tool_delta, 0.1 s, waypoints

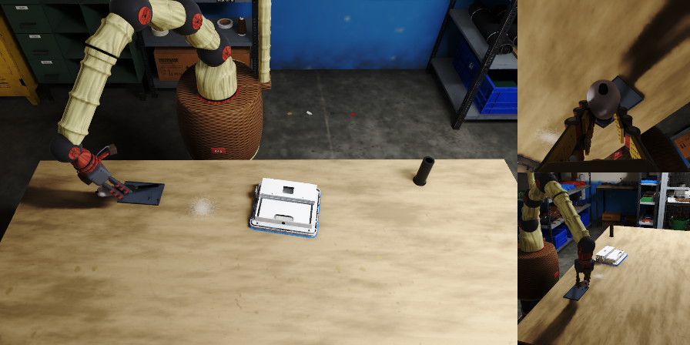R -460 1043 847, 25 94 23, -65 -1 76, 29. Base. Camera 1893, 0 75 66, 100 0 0

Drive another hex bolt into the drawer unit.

R503500496500500500471 B500499500
